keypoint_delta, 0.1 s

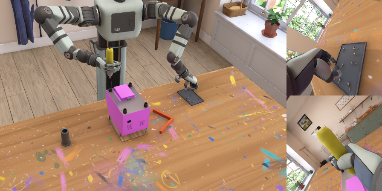R -56 850 1279, 100 -4 8, 8 -1 -100, 0, tips 11 44 99, 18 41 104, 3 37 103, -9 37 99. L 370 1185 1532, 6 100 0, -100 6 3, 4, tips 14 -27 90, 15 -51 92, 6 -37 62, -9 -34 55. Base. Camera 1218, 4 63 78, 100 -7 0

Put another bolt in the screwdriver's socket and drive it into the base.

R500499500500501505501501496t506520488i498481490m502495497r500500500 L501503500504501499495501500t500500500i500500500m500500500r500500500 B500500500
